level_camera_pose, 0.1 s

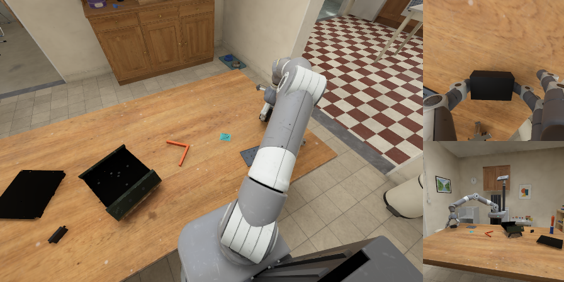R 329 708 765, 0 100 0, 61 0 79, 75, tips 0 -54 176, 30 95 176, 0 45 178, -30 95 176. Base. Camera 781, 0 79 62, 100 0 0
R582677441500600500561500579075t500500500i500500500m500500500r500500500 B500500500

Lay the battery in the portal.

R575675442500600500554500584061t500521497i500499500m500468493r500499500
